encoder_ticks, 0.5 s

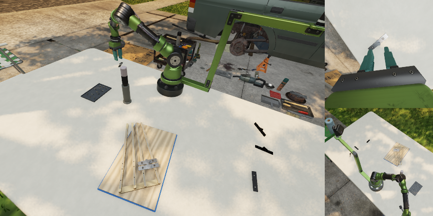R joints 61 53 -57 91 27 75 -54, -64 -466 53, 0 0 -100, 99 -13 0, 32. Camera 721 275 562, -66 -29 -69, -47 88 8
2738,2649,1398,3083,2359,2905,1439,32

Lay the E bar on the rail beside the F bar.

2737,2652,1402,3092,2368,2892,1437,32
